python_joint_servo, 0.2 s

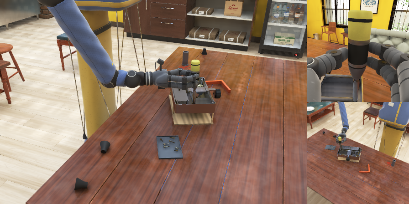R joints 47 75 -119 105 67 7 156, 628 -478 233, 91 40 2, 40 -92 0, 31, tips 0 -27 177, 15 26 177, -15 26 178. Torso joints 902. Base. Camera 869 -1639 757, -30 82 -48, 94 35 1
arm.servo_j([0.823, 1.314, -2.076, 1.826, 1.171, 0.127, 2.721])
arm.gripper.move(0.031)
arm.move_thumb(0.000, -0.027, 0.177)
arm.move_index(0.015, 0.026, 0.177)
arm.move_middle(-0.015, 0.026, 0.178)
torso.move(0.902)
base.move(0.000, 0.000, 0.000)

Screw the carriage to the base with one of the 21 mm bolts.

arm.servo_j([0.822, 1.313, -2.078, 1.826, 1.167, 0.124, 2.722])
arm.gripper.move(0.016)
arm.move_thumb(0.000, -0.006, 0.169)
arm.move_index(0.015, 0.010, 0.172)
arm.move_middle(-0.015, 0.008, 0.172)
